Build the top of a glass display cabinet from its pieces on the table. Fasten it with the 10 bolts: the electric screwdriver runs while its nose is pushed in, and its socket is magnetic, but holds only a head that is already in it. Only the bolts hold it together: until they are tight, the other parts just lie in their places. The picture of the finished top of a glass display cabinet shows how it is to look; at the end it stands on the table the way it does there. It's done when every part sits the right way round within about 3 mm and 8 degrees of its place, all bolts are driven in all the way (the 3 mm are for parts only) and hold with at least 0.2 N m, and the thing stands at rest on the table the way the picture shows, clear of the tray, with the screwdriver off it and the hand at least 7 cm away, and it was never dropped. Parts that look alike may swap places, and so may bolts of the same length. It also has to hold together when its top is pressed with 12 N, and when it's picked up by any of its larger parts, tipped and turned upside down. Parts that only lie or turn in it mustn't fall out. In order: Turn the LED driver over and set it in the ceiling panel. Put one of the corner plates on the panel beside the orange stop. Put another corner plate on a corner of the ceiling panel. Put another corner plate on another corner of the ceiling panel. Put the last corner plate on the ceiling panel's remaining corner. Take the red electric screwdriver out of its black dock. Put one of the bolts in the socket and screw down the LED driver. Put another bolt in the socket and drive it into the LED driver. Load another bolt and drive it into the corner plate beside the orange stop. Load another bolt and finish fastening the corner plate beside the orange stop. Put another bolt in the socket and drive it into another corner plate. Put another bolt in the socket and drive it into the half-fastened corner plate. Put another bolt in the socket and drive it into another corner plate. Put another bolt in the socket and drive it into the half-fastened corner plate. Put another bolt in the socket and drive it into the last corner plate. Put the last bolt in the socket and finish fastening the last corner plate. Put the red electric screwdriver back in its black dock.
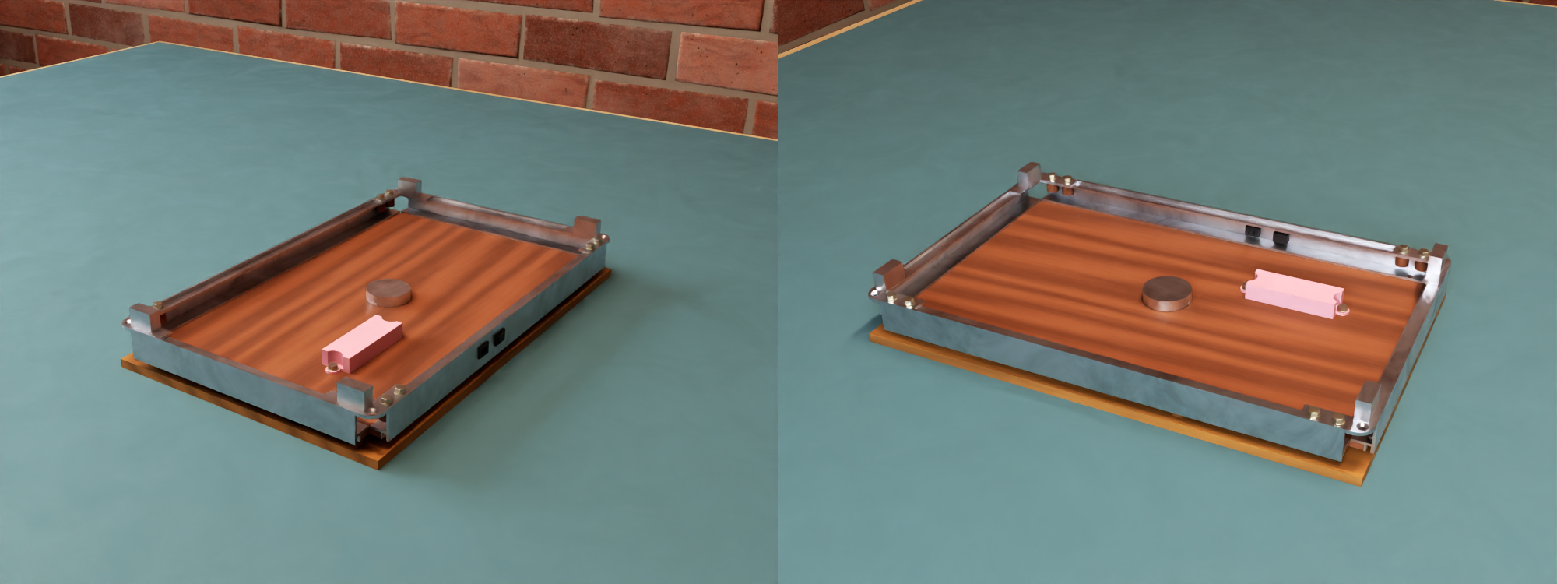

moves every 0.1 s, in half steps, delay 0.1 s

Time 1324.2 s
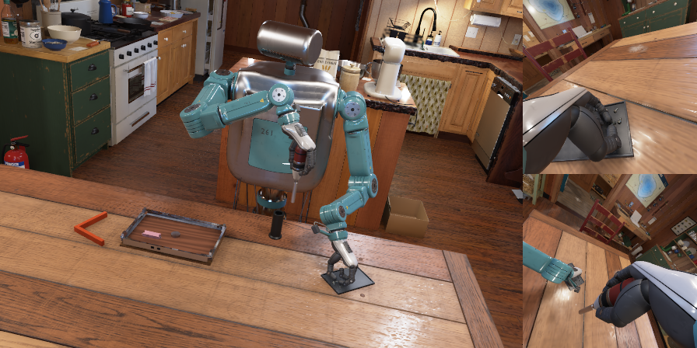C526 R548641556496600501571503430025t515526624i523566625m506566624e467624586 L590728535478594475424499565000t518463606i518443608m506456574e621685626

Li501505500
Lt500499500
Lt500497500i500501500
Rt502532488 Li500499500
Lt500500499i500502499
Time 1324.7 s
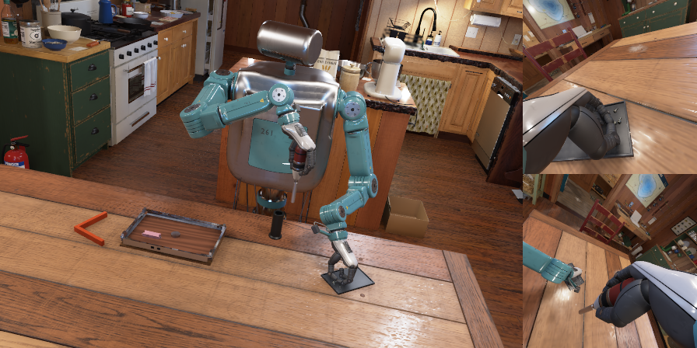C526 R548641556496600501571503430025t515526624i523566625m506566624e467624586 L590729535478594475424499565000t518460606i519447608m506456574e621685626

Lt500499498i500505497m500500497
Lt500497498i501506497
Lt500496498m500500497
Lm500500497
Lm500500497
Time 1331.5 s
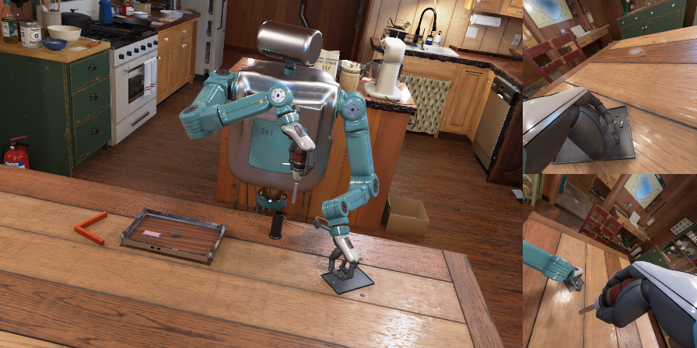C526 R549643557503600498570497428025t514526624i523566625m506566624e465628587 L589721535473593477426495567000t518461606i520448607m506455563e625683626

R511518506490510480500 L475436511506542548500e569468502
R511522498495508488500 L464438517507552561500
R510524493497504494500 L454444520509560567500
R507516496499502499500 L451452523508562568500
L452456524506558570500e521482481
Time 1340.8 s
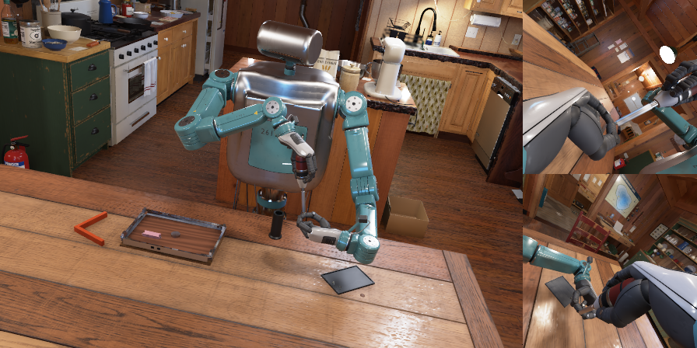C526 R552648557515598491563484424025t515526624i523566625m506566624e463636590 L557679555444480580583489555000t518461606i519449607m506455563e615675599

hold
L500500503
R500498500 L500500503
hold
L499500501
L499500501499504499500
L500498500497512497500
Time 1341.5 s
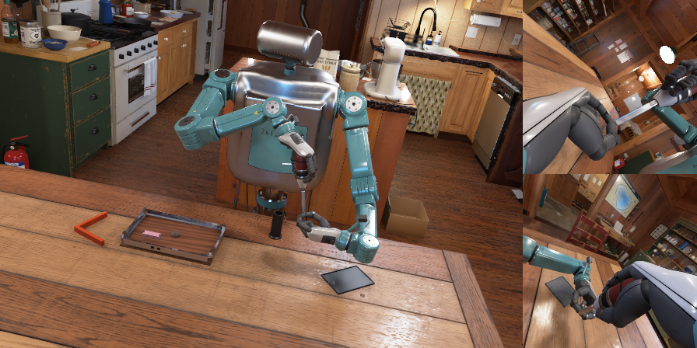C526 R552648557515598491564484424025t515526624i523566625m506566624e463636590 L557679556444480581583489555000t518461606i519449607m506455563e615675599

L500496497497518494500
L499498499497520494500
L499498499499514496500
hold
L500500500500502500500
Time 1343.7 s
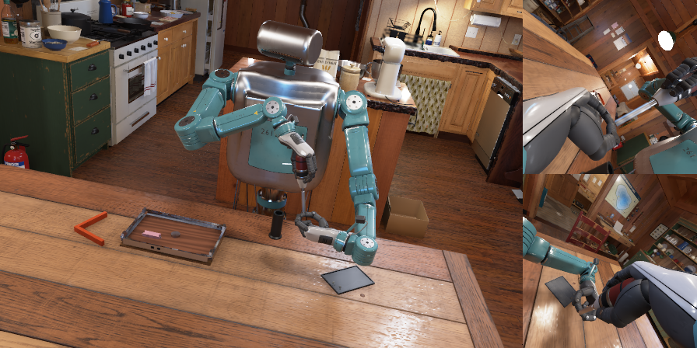C526 R552648557515598491563484424025t515526624i523566625m506566624e463636590 L557679555455484588589487543000t518461606i519449608m506455563e612670592

L500498497481502491500t500496498
L500498497476502489500
L500500497481502491500t500497498i500502499
L501506499489502494500
L504512499m500500501
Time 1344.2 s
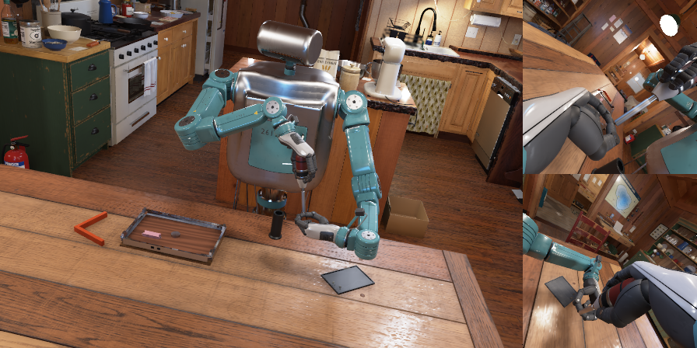C526 R552648557515598491563484424025t515526624i523566625m506566624e463636590 L557679555456500590589487544000t518461606i519449608m506455563e614669591

L504516499t500496498i500503498
L504518499t501498500
L503514500
Li501503499
hold
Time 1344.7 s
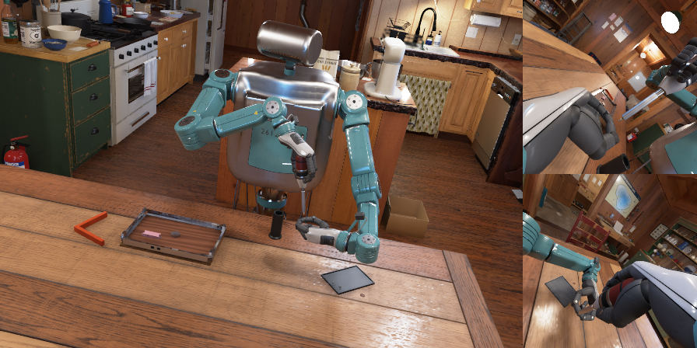C526 R552648557515598491563484424025t515526624i523566625m506566624e463636590 L558683555456501590589487543000t518460605i519449607m506455563e613668590

Lm500500501
Lt500497499i500503498
hold
hold
hold
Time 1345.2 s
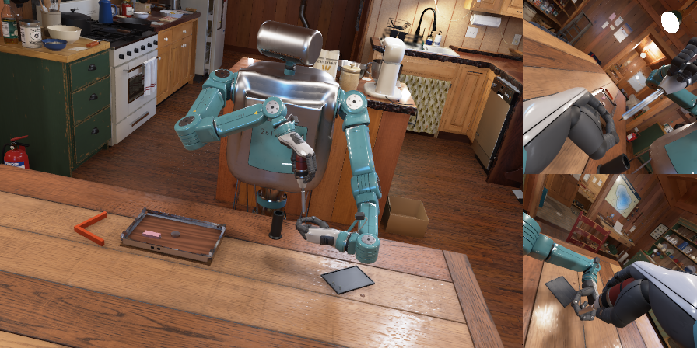C526 R552648557515598491564484424025t515526624i523566625m506566624e463636590 L558683555456501590589487543000t518460605i519450608m506455564e613668590

hold
hold
hold
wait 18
Rm501486493
hold
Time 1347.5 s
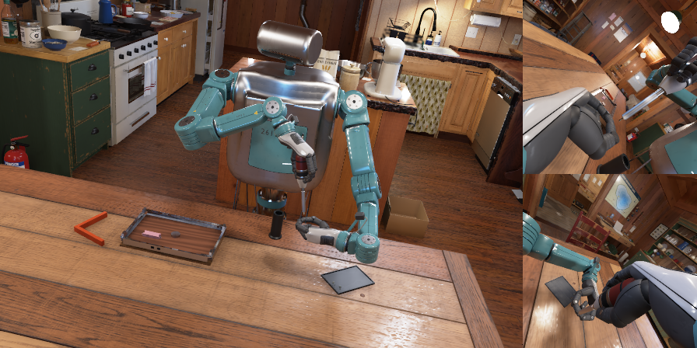C526 R552648557515598491564484424025t515526624i523566625m506566624e463636590 L558683555456501590589487543000t517460605i519450608m506455564e613668590

Rm500486494
Rm499487494
hold
hold
hold
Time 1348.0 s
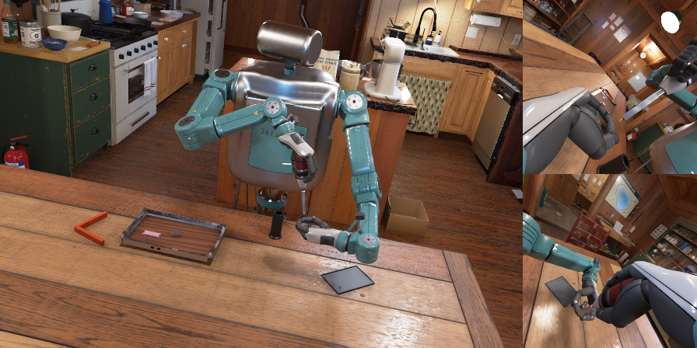C526 R552648557515598491563484424025t515525624i524566625m507566624e463636590 L558683555456501590589487543000t517460605i519450608m506455564e613668590

hold
Rm499486494
hold
hold
hold
hold
hold
hold
Rt504533488
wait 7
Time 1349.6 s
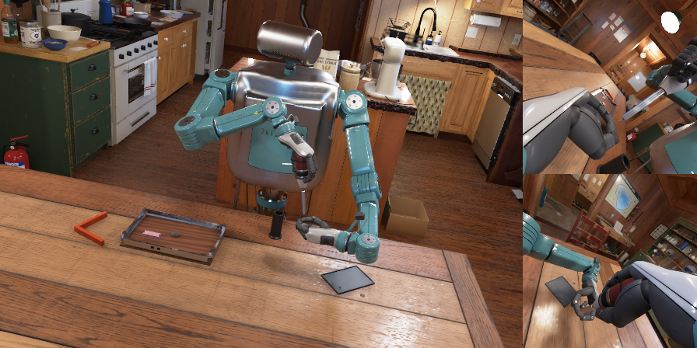C526 R552648557515598491564484424025t516525624i524566625m507566624e463636590 L558683555456501590589487543000t517460605i519450608m506455564e613668590

hold
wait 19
Rt504533487
hold
R499498501 L499500499
R484508512500490506500 L501502486496500501500
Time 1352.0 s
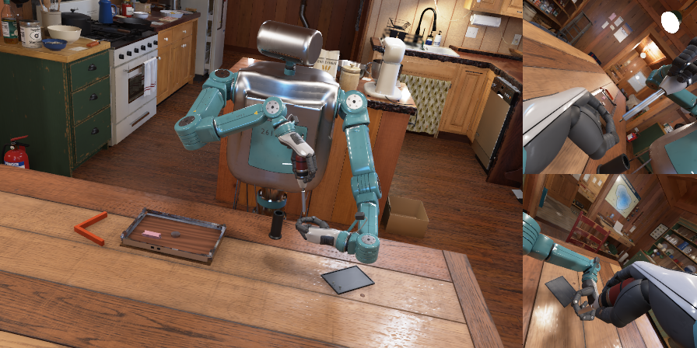C526 R552648557515598491564484424025t516525624i524566625m507566624e463636590 L558683555456501590589487543000t517460605i519450608m506455564e613668590

R466520525502476511500 L499506472490502501500
R453532537502464517500 L483512472479504503500t500499500i500501499m500500502
R444538545502458520500 L460516482464506505500t500503500i499496499m500501505
R439542549505456523500 L438520500452506506500t500506501i499492500m500501508
R435546551505454523500t503533487 L420524513443508506500i499492500m500500505
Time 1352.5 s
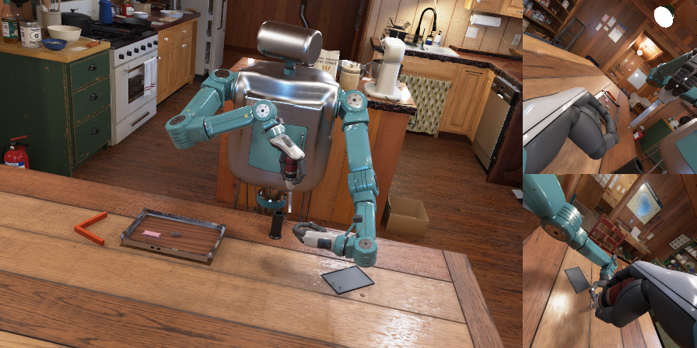C526 R543655564505600494580492441025t516525624i524566625m507566624e454637593 L555686550459513590590496542000t517460605i519448608m507456566e606662583

R434546552505452523500 L411528521439508507500m500499504
R432544553504450526500 L405528521437508508500m500500502
R432544553504450526500 L407530522436510509500
R432544556504450526500 L411530521437510511500m500500501
R431544555504452526500 L412530522439508510500m500500501
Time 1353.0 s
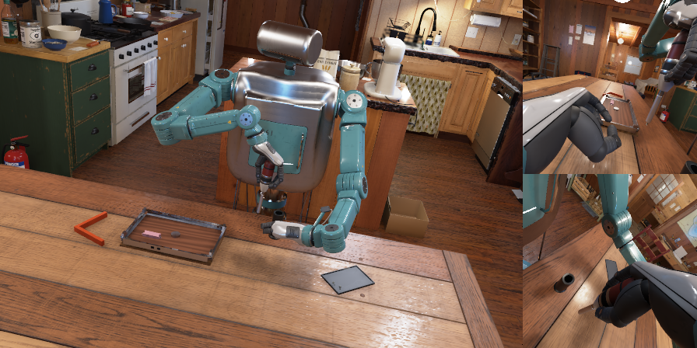C526 R523669579483598495598516485025t516525624i524566625m507566624e439638601 L529696554463561570593525527002t517465606i518441608m507456573e597669589

R432546553505454523500 L412528525437508508500
R438546548505456523500 L415526525439508510500
R445544544505460520500 L419528524443508508500
R459540535503468516500 L425528522447508507500
R469538525502478511500 L431524519452508506500
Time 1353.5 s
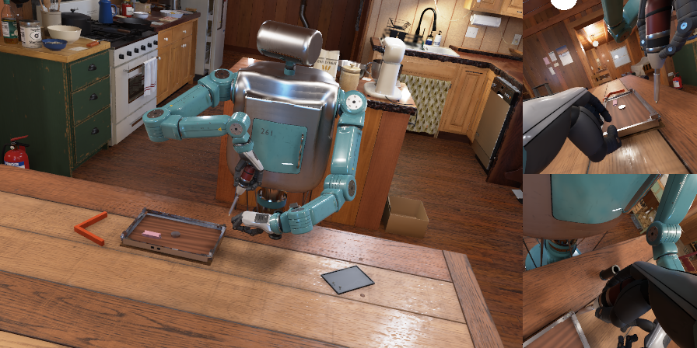C526 R506681592468594488591534524025t516525624i524566625m507566624e432640607 L507705559462587532592540500002t517466606i518440608m507456574e590674596

R480534513501488507500 L441520518457506506500
R488530505501494504500 L452518516464504505500
R496520501 L470514511479502503500
hold
hold
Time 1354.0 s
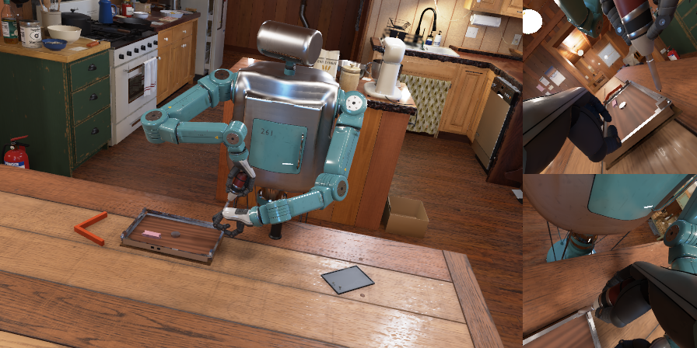C526 R502688595464592486587538532025t516525624i524566625m507566624e431642610 L494710562459591506590541484002t517466606i518440608m507456574e585676600

hold
hold
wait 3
R501498501t502533487
hold
hold
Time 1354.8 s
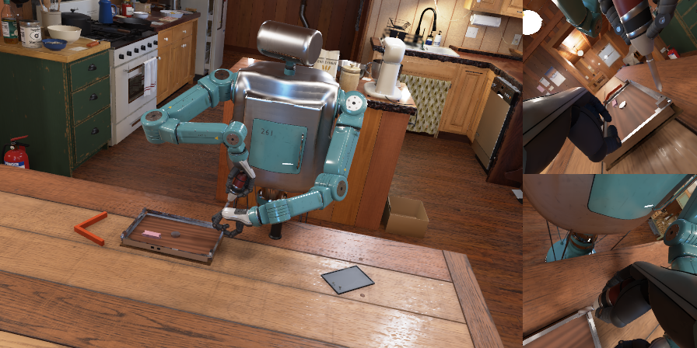C526 R502688595464592486587538532025t516525624i524566625m507566624e431642610 L494710562459591507590541484002t517466606i518440608m507456574e585676600

hold
R500498500
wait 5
Rt503533487
Ri497486495
hold
hold
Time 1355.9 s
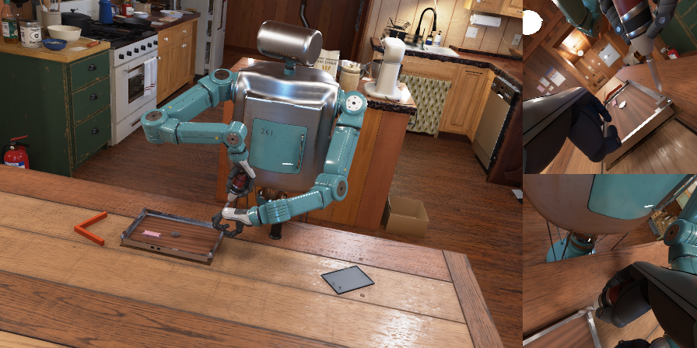C526 R502688595464592486587538532025t516525624i523566625m507566624e431642610 L495710562459591507590541484002t517466606i518440608m507456574e585676600

hold
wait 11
Ri499486496
hold
Rt502533487
hold
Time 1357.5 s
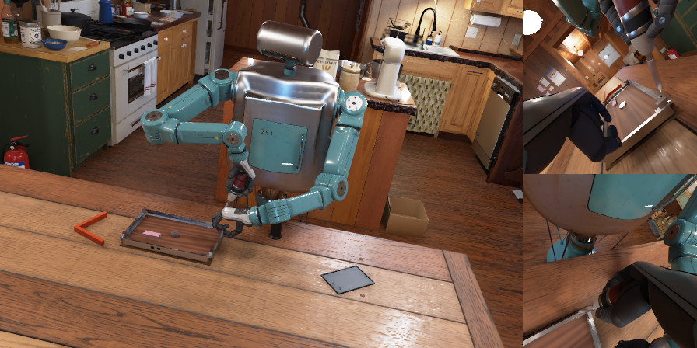C526 R502688595464592486587538532025t516526624i523566625m507566624e431642610 L495710562459591507590541484002t517466606i518440608m507456574e585676600

hold
hold
hold
hold
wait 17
R499504496
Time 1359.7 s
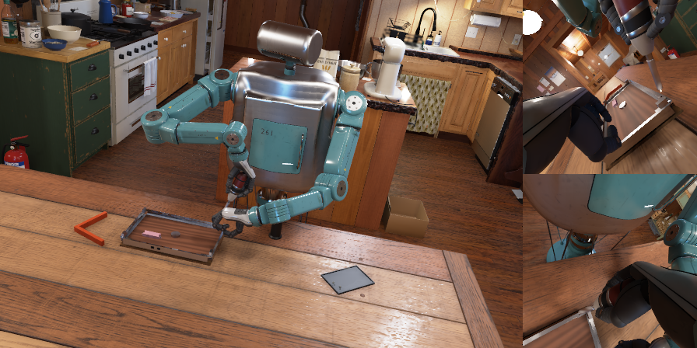C526 R502688595464592486587538532025t516526624i524566625m507566624e431642610 L495710562459591507590541484002t517466606i518440608m507456574e585676600

R499510490
R498512491
R499508496
R499504499
R499502501
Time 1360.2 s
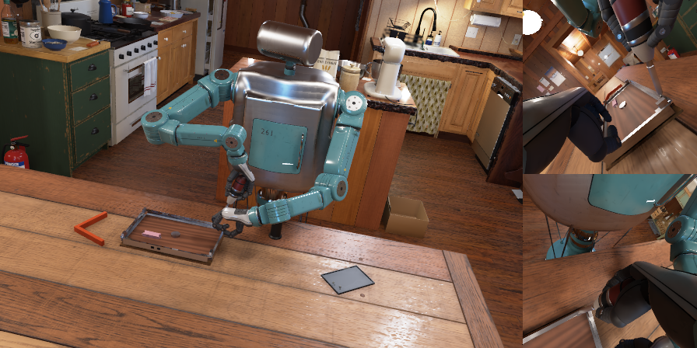C526 R502691593464592486587538532025t516526624i524566625m507566624e431643610 L495710562459591507590541484002t517466606i518440608m507456574e585676600

R499502501
Rt503533487
R499502501500500500500
hold
R501500501
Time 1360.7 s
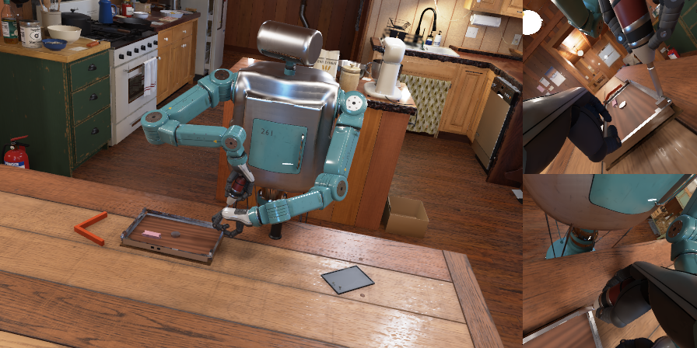C526 R502691593465592486587538532025t515526624i523566625m507566624e431643610 L495710562459591507590541484002t517466606i518440608m507456574e585676600

hold
R501502501
R501502501
hold
hold
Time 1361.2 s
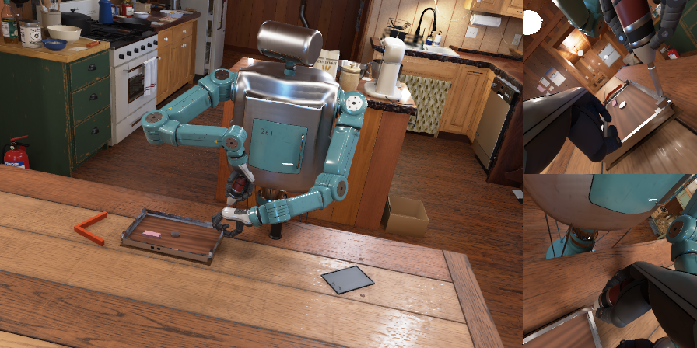C526 R502691593464592486587538532025t515525624i523566625m507566624e431643610 L495710562459591507590541484002t517466606i518440608m507456574e585676600

R494500497502500493500
R485496495505500485500
R474494492510500478500
R468494488511500474500
R464496487511500471500
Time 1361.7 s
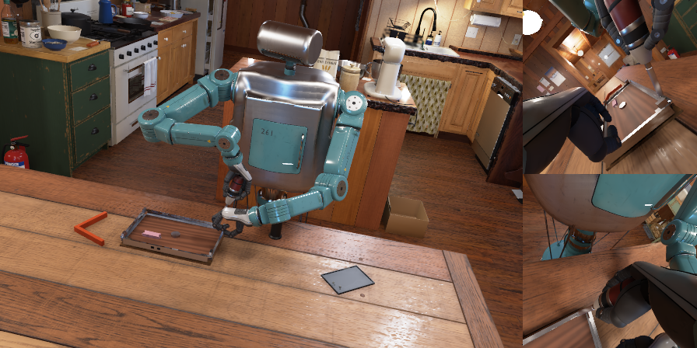C526 R499691592475596489590527533025t515525624i523566625m507566624e424642617 L495710562459591507590541484002t517466606i518440608m507456574e585676600

R463494485510500469500
R468496488508500476500
R476498492507500483500t504533487
R488500495503500492500
R494500497
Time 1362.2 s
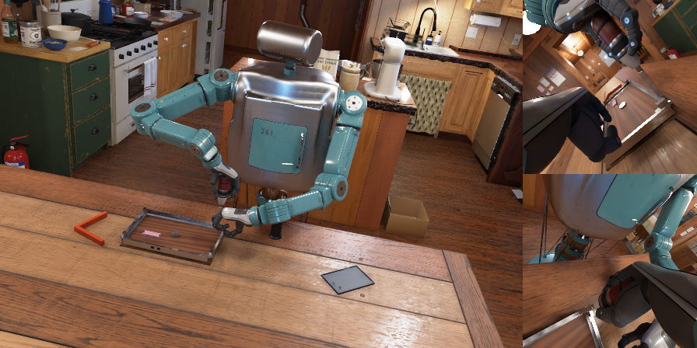C526 R492690590495600497593506535025t515526624i523566625m507566624e418641625 L494710562459591507590541484002t517466606i518440608m507456574e585676600

R499500499500500500500
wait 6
Rt503533487
hold
R500502500
R500504500e499494499
R499506501
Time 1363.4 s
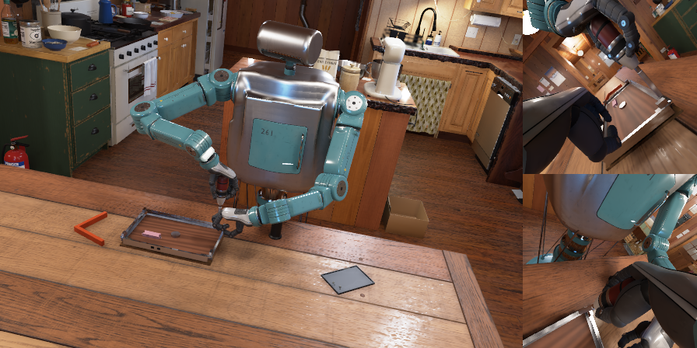C526 R492690589497600497594504535025t516526624i523566625m507566624e418641626 L495710562459591507590541484002t517466606i518440608m507456574e585676600

R497506500m499487495
hold
hold
hold
hold
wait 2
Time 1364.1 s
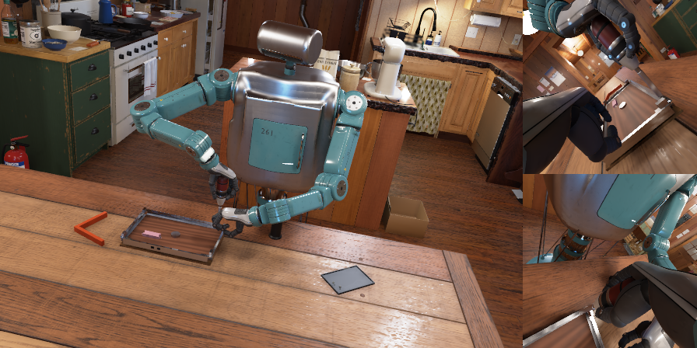C526 R491690590497600497594504535025t516526624i523566625m506566624e418641626 L495710562459591507590541484002t517466606i518440608m507456574e585676600

hold
R500506500
R500508500
R500510500
R500512500
R497514500
R497514500t502533487
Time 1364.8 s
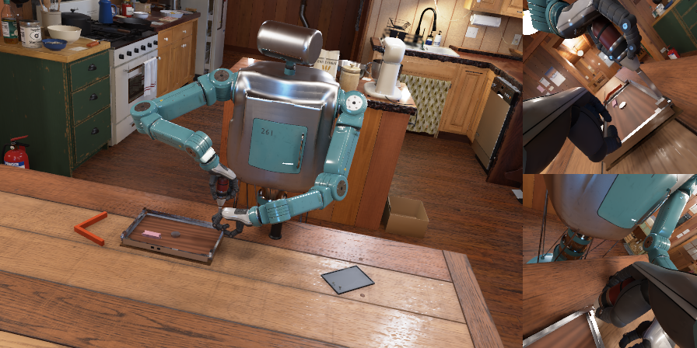C526 R492691589497600497594504535025t516526624i523566625m506566624e418641626 L495710562459591506590541484002t517466606i518440608m507456574e585676600

hold
R499516501
hold
Rt503533487
hold
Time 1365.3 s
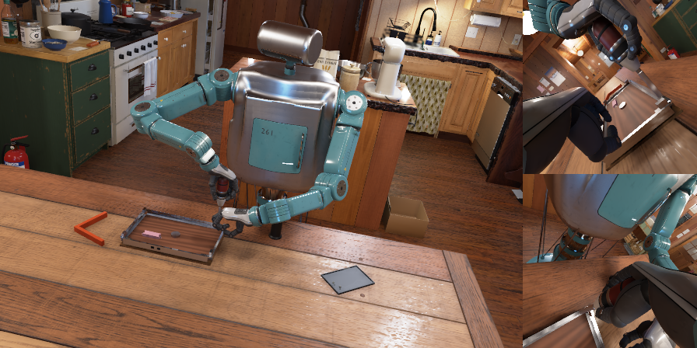C526 R492691590497600497594504535025t516526624i523566625m506566624e418641626 L495710562459591506590541484002t517466606i518440608m507456574e585676600

hold
hold
hold
R497514500
hold
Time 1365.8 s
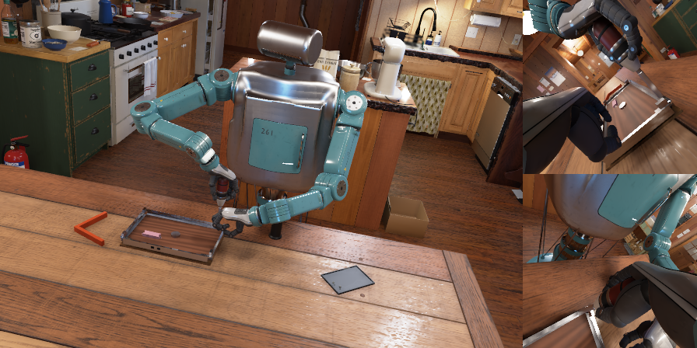C526 R492692590497600497594504535025t516526624i523566625m506566624e418641626 L495710562459591506590541484002t517466606i518440608m507456574e585676600

R499514501
hold
R497514500
R497514500
hold
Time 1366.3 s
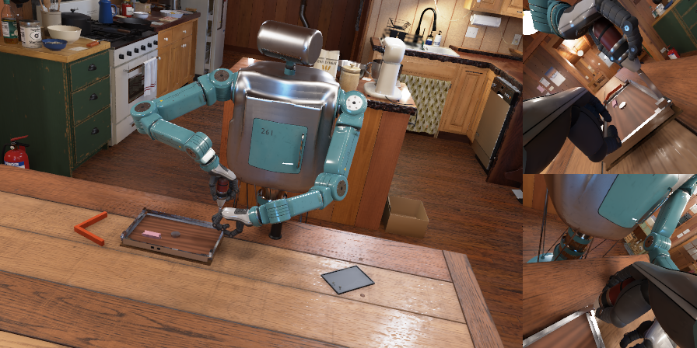C526 R492692589497600497594504535025t516526624i523566625m506566624e418641626 L495710562459591506590541484002t517466606i518440608m507456574e585676600

hold
hold
R497514500
hold
R499514501
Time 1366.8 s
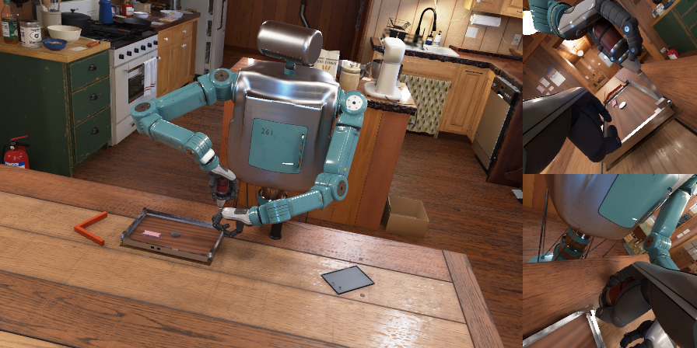C526 R492692589497600497594504535025t516526624i523566625m506566624e418641626 L495710562459591506590541484002t517466606i518440608m507456574e585676600

hold
hold
hold
hold
Rt511533488i498489496
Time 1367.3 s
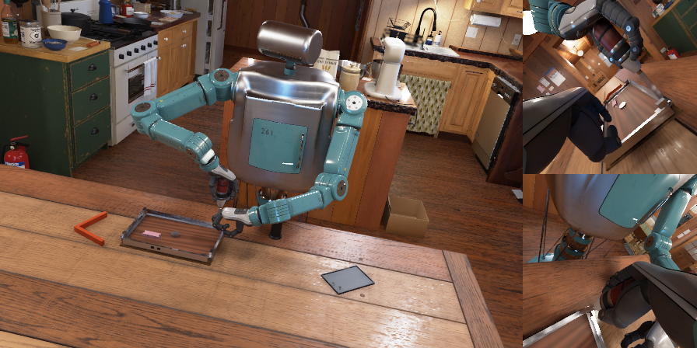C526 R491692590497600497593504536025t509526624i524564625m507567624e418641626 L495710562459591506590541484002t517466606i518440608m507456574e585676600

Ri498488496
hold
Rt504533487i498487496
hold
hold
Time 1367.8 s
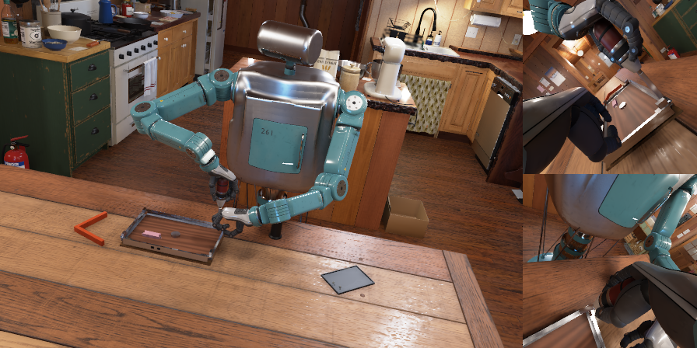C526 R492692589497600497594504535025t516525624i524566625m506566624e418641626 L495710562459591506590541484002t517466606i518440608m507456574e585676600

hold
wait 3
R499510501
R499506501
R500502500500500503500
R504500502500500506500
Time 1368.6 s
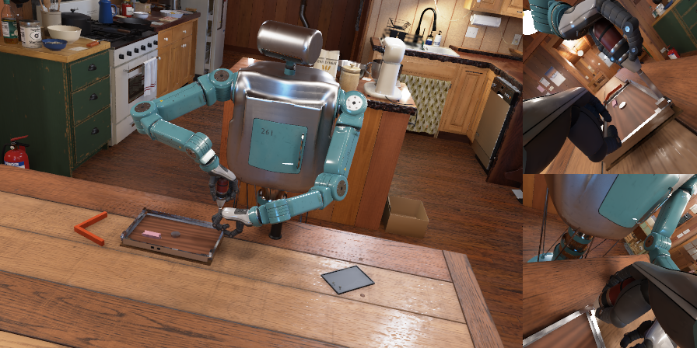C526 R492692589496600497594505535025t516526624i524566625m506566624e418641626 L495710562459591507590541484002t517466606i518440608m507456574e585676600

R511502506497500511500
R519506509493500519500
R526508511492500524500
R529508511492500526500
R528508510492500526500
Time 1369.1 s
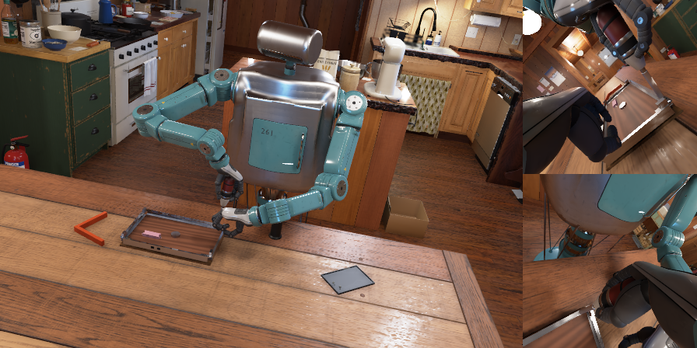C526 R496692591480598491591522534025t516525624i524566625m506566624e423642619 L495710562459591506590541484002t517466606i518440608m507456574e585676600

R525510510492502524500
R524510508492500521500
R521510508493500519500
R519508507495500515500
R514504506497500511500
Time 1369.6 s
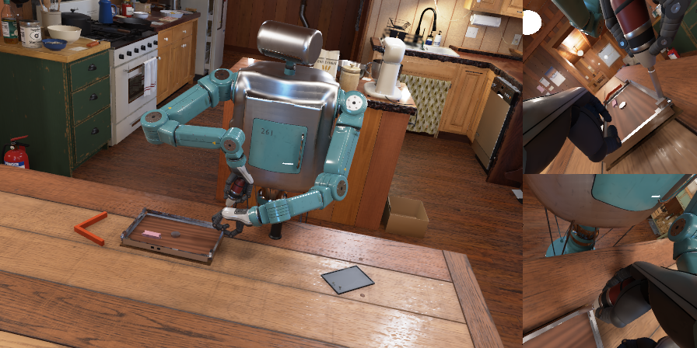C526 R501693593463592485586540532025t516525624i524566625m506566624e430643611 L495710562459591506590541484002t517466606i518440608m507456574e585676600

R510502505
R506500503
R503494503
R503490503
R501488501
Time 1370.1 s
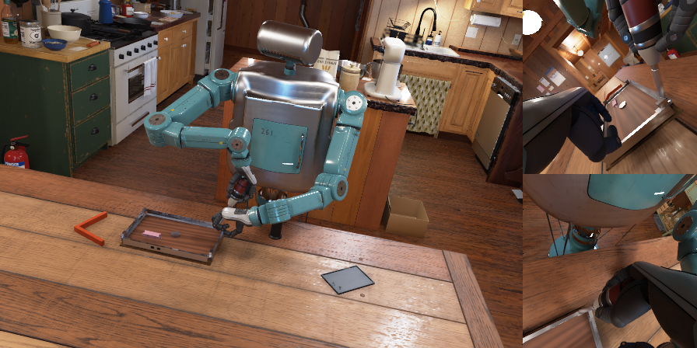C526 R503693594460590484585543531025t516525624i524566625m506566624e434644608 L494710562459591507590541484002t517466606i518440608m507456574e585676600

R500486500
L500500500
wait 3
Rt502533488
hold
hold
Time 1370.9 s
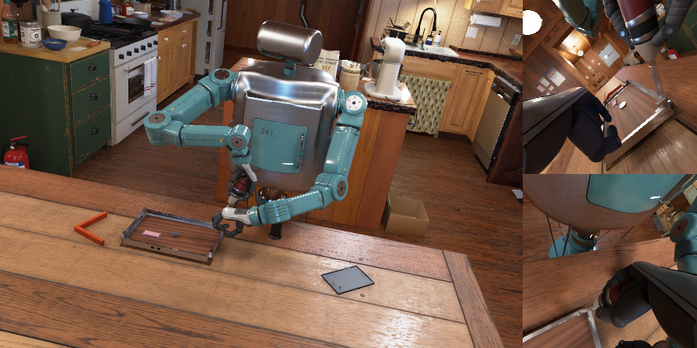C526 R503691594460590484585543531025t516526624i524566625m506566624e434643608 L494710562459591507590541484002t517466606i518440608m507456574e585676600

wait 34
Rt502533487
hold
hold
hold
hold
hold
hold
hold
Rm500486494
hold
hold
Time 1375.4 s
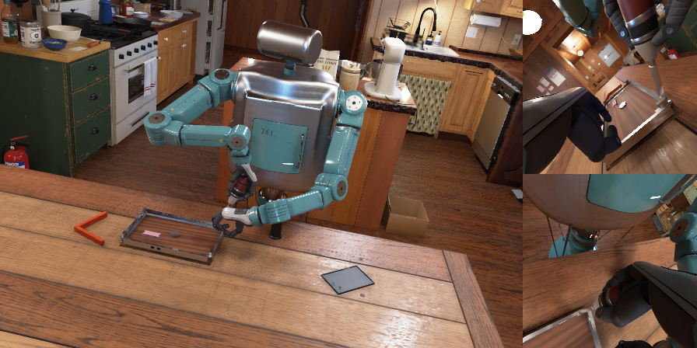C526 R503691594460590484585543531025t516526624i524566625m506566624e434643608 L494710562459591507590541484002t517466606i518440608m507456574e585676600

hold
hold
hold
hold
hold
hold
hold
hold
hold
hold
hold
hold
hold
hold
hold
hold
hold
hold
hold
hold
Rm499486494
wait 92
Ri498487496
hold
hold
hold
hold
hold
hold
hold
hold
hold
hold
hold
hold
hold
hold
hold
hold
hold
hold
hold
hold
hold
hold
hold
hold
hold
hold
hold
Rm500485493
hold
